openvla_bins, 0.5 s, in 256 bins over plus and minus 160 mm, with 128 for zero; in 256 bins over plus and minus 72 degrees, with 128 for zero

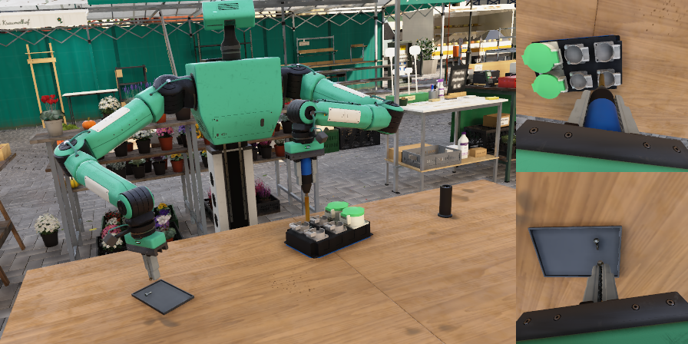R -279 275 1162, 16 95 28, -82 -3 57, 3. L 147 24 1325, 8 96 25, -94 16 -29, 36. Base. Camera 600, -7 -96 -27

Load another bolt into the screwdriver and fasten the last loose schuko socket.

181 106 150 116 83 79 1 61 108 86 128 128 128 0 128 128 128
